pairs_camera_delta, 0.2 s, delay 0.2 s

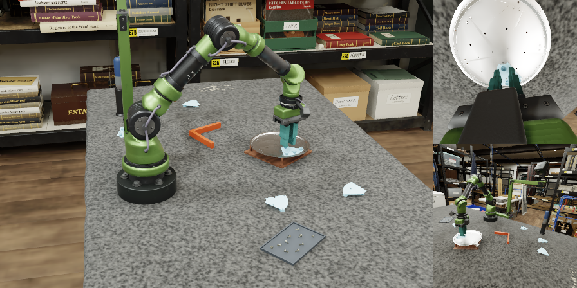R 227 -9 1687, 0 90 43, 84 -23 50, 19. Camera 1534, 1 -90 -43

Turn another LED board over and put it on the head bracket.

position x=+22 y=-15 z=-39 rotation rx=+2.8 ry=+19.0 rz=+10.3 grip=+40
